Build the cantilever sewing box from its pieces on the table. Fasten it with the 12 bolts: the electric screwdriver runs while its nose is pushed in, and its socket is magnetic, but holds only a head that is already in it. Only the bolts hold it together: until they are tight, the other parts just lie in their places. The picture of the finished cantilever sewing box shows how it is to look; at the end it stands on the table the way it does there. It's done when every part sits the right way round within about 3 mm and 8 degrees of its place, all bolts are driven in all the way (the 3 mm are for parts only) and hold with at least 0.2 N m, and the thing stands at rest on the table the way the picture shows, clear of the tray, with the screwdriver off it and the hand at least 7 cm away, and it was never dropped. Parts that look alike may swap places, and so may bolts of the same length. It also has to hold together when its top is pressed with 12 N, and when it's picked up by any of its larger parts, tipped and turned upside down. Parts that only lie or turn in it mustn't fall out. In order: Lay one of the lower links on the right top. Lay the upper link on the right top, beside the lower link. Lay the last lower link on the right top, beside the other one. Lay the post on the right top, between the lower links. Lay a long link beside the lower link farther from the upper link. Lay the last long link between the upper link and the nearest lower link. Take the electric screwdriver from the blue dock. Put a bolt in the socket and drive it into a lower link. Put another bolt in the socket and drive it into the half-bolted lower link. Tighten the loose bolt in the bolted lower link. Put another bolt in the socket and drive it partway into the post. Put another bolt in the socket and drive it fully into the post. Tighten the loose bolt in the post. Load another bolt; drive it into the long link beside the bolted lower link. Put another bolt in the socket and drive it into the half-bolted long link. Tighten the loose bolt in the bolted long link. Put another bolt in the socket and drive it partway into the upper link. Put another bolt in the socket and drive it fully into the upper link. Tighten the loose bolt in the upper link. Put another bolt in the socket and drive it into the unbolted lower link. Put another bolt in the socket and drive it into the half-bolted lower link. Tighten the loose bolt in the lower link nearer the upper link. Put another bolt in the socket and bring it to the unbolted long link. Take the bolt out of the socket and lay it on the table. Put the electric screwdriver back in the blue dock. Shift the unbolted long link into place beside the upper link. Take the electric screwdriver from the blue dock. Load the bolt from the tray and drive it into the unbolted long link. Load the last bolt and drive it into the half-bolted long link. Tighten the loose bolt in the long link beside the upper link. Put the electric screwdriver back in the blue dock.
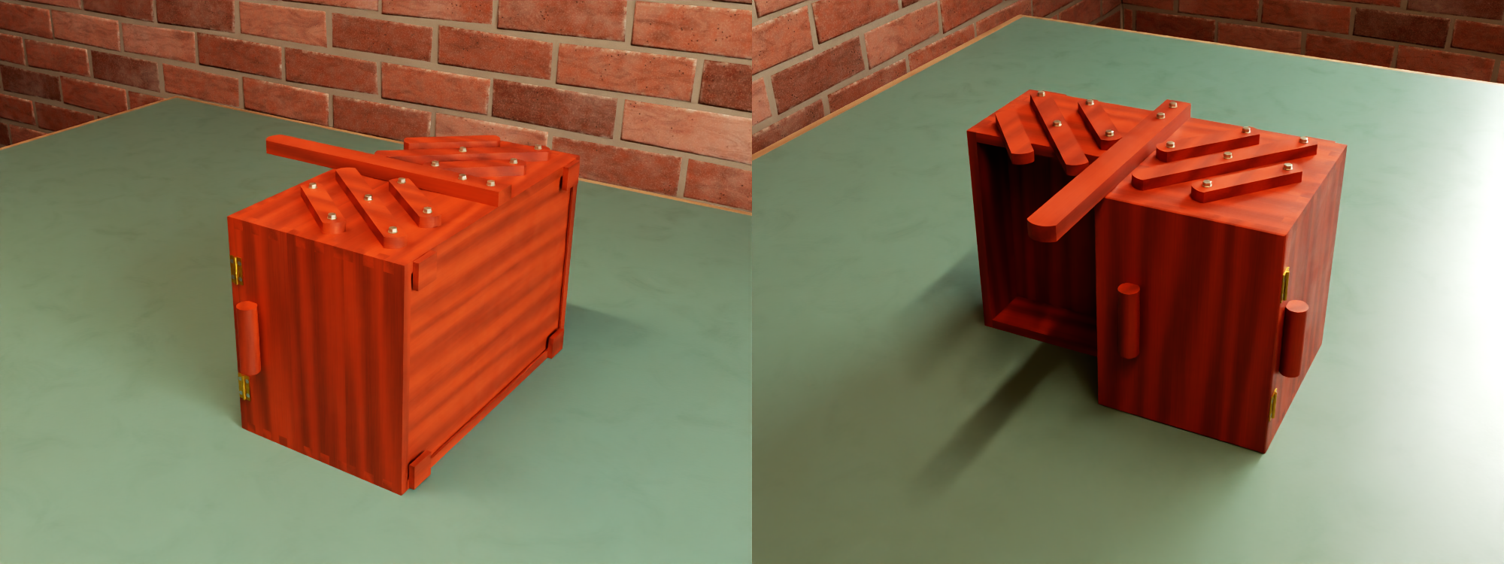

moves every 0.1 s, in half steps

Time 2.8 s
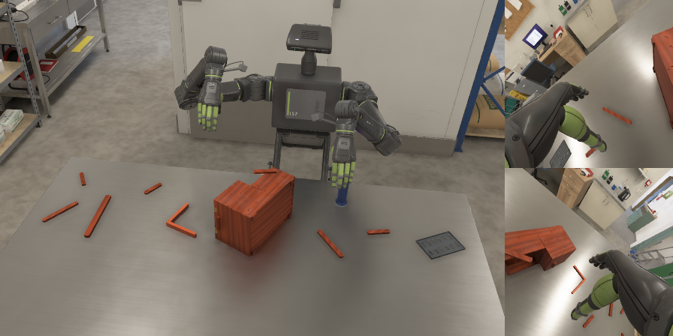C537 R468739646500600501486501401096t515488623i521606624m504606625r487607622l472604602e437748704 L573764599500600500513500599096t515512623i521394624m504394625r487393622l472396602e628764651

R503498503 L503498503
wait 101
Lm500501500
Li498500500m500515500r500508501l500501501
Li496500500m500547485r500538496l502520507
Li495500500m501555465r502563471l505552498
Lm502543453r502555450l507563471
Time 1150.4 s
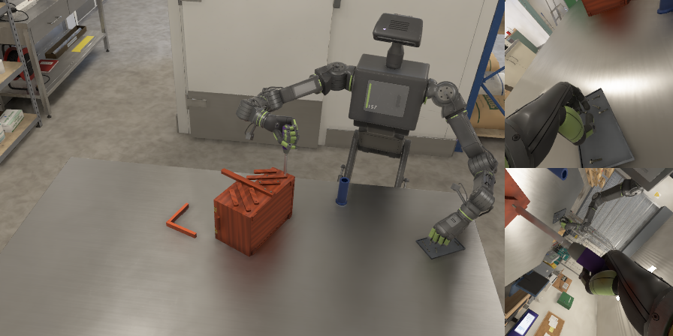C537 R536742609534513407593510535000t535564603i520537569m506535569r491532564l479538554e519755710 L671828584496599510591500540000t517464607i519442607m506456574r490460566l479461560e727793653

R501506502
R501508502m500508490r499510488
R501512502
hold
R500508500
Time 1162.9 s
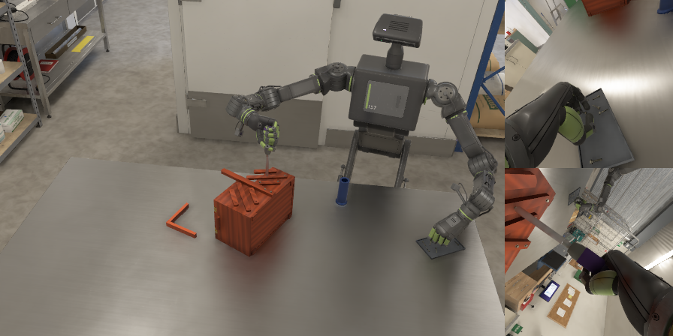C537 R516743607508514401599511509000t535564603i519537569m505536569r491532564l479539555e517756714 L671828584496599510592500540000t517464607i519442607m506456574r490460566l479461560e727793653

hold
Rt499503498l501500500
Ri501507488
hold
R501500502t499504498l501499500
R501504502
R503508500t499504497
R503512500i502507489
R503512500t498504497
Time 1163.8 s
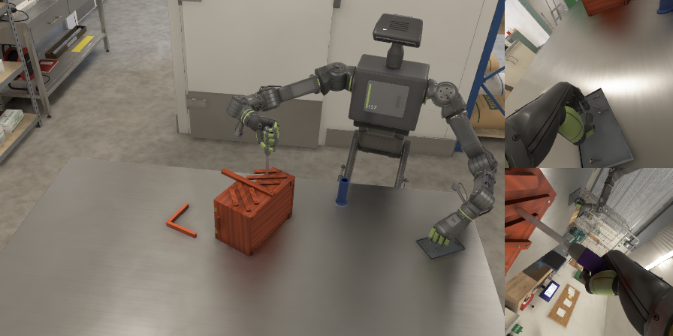C537 R516743607508514401599511509000t535565602i520537569m505535569r491532564l479538554e517756714 L671828584496599509591500540000t517464607i519442607m506456574r490460566l479461560e727793653

R502510499r499510488
Rt499502499
R500510500t499501500
R498510501
R500510503
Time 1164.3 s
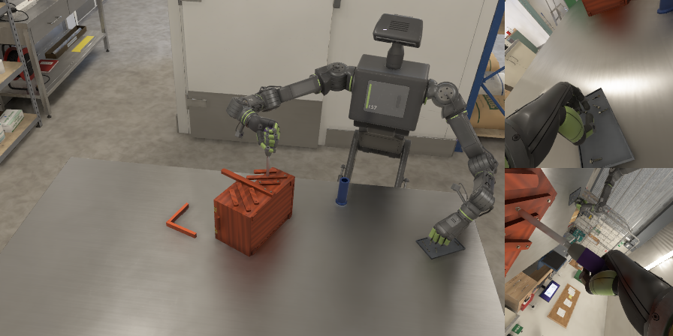C537 R516744606508514401599511509000t535564603i520537569m505535569r491532563l479538554e517756714 L671828584495599510591500540000t517464607i519442607m506456574r490460566l479461560e727793653

hold
R500510503
hold
R501510502r499511489
Rl501501501
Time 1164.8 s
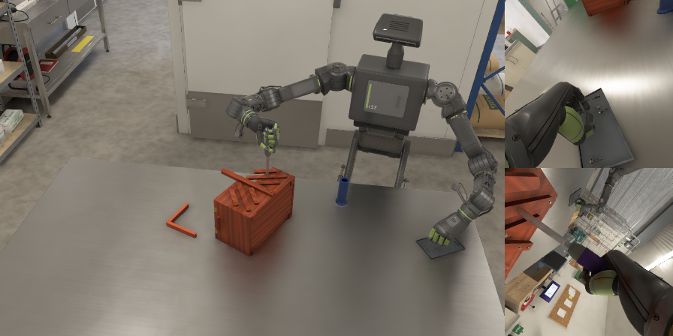C537 R516744607508514401599511509000t535564603i520537569m505535569r491532563l479538554e517756714 L671828584496599510592500540000t517464607i519442607m506456574r490460566l479461560e727793653

hold
hold
R500510500
Rl501500500
R500510503
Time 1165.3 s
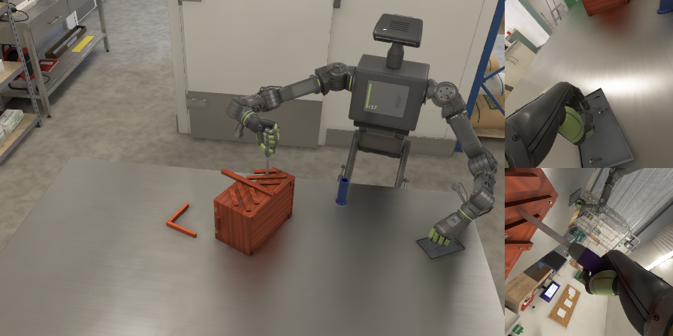C537 R516745606508514401599511509000t535564603i520537569m505535569r491532564l479538555e518756714 L671828584496599510591500540000t517464607i519442607m506456574r490460566l479461560e727793653

hold
Ri501508489
R501510502
hold
hold
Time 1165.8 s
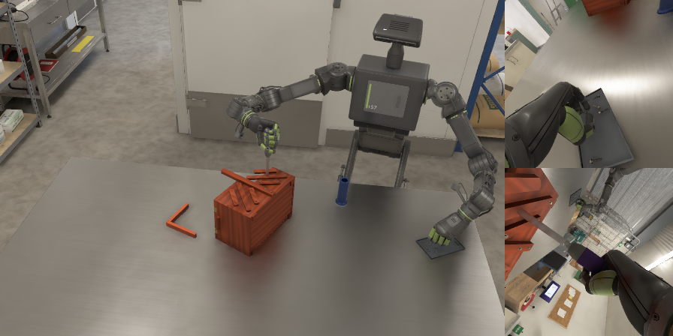C537 R516745607508514401599511509000t535564603i520537569m505535569r491532564l479538555e517756714 L671828584496599510591500540000t517464607i519442607m506456574r490460566l479461560e727793653

R498510501
hold
R501510502
hold
hold
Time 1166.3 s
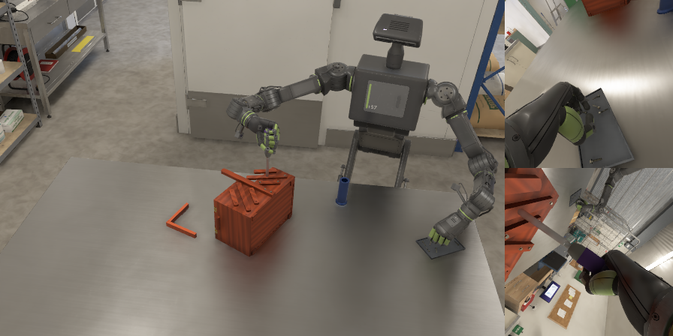C537 R516745607508514401599511510000t535564603i520537569m505536569r491533564l479538555e518756714 L671828584496599510591500540000t517464607i519442607m506456574r490460566l479461560e727793653

Rt500502499i501507488m501508490
hold
hold
Rt499502499
hold
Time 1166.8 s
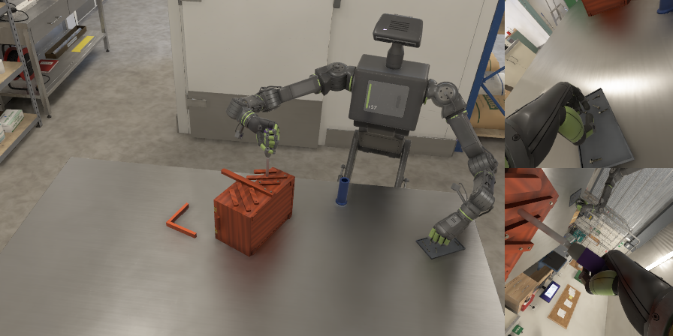C537 R516745607508514401599511509000t535564603i520537569m506536569r491532564l479538555e517756714 L671828584495599510592500540000t517464607i519442607m506456574r490460566l479461560e727793653

Rt499503498r500510488
hold
Rt498503498
Rt498503498m500508490
Rt498504498
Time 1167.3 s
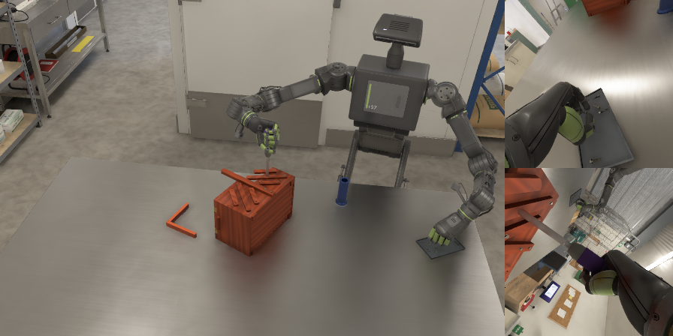C537 R516745607508514401599511509000t535564602i520537569m506536569r491532564l479538555e517756714 L671828584496599510592500540000t517464607i519442607m506456574r490460566l479461560e727793653

R500506503499500498500t499502499
R500502503
R500500503t500501499i502507488
R500496503
R500492503
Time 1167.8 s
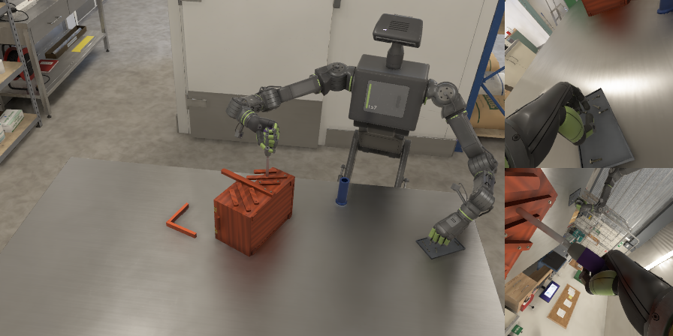C537 R516744607508514401599511509000t535564602i520537569m506535569r491532564l479538555e517756714 L671828584496599510592500540000t517464607i519442607m506456574r490460566l479461560e727793653

R503484503
R508466506
R526458510
R556476511r499511489
R569492511
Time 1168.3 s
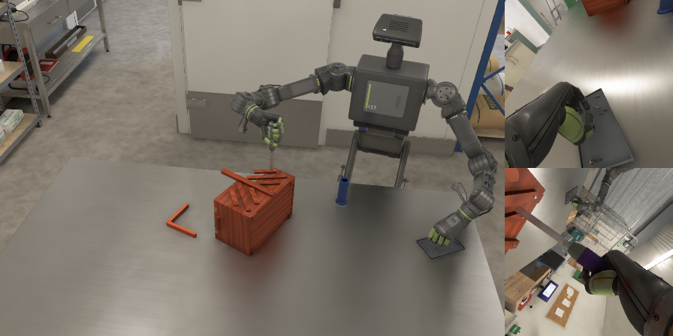C537 R522739608508513401599510509000t536564602i520537569m506535569r491532564l479538555e517755716 L671828584496599510591500540000t517464607i519442607m506456574r490460566l479461560e727793653

R563496510502500499500
R546500509i501508489
R525504505r498510488
R510506502
R504502502500498500500
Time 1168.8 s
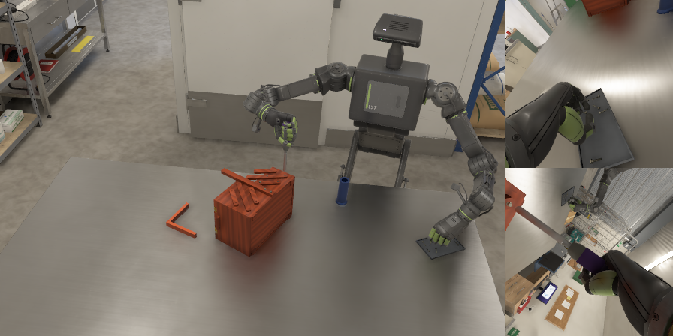C537 R532740609507514401599510509000t535564602i520537569m506535569r491532564l479538555e516757720 L671828584496599510592500540000t517464607i519442607m506456574r490460566l479461560e727793653

R503498503
hold
Ri501508489m499508490
hold
hold
Rt499502499r499511489
hold
Rt498503499m500508490
hold
hold
Rt499502499l501500499
Rr500510488
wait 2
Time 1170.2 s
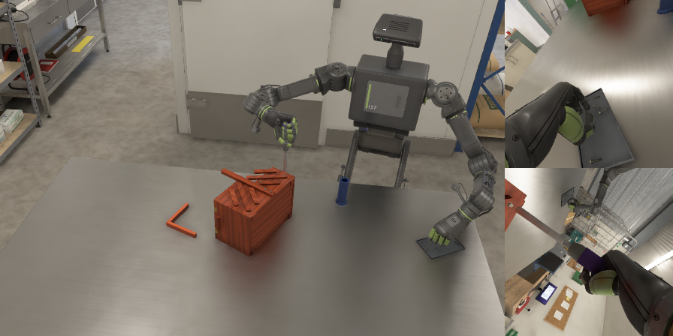C537 R532740609508513401599510510000t535564603i520537569m506535569r491532564l479538554e516758720 L671828584496599510591500540000t517464607i519442607m506456574r490460566l479461560e727793653

Rm501508490
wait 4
Rr499511489
Rl501500500
hold
Rm500508491
hold
hold
Rm499508491
Rl501500501
hold
Rr498510488
R501498502
R503502500
R502508499i501507488m500508490
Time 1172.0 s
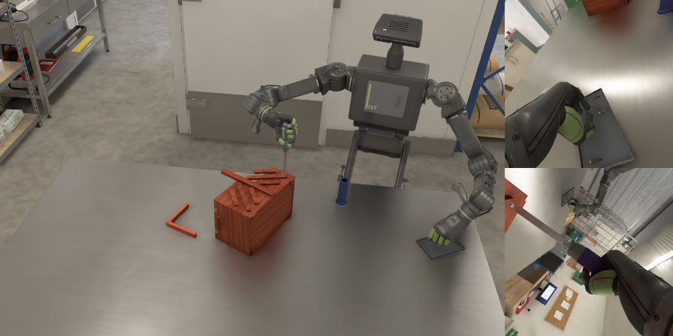C537 R532741609508513401599510510000t535564603i520537569m505536569r490532564l479538555e516758719 L671828584496599510591500540000t517464607i519442607m506456574r490460566l479461560e727793653

R502510499
R503508500
R504506502
R504502502
R501500502r499510488
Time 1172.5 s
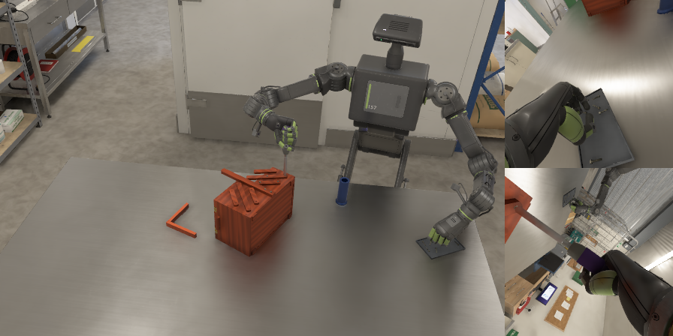C537 R532743608508513401599510510000t535564603i520537569m505536569r490532564l479538555e516759720 L671828584496599510591500540000t517464607i519442607m506456574r490460566l479461560e727793653

Rm501508490
hold
Rr500511488
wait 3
Rm500508490
R503500503
R501506502
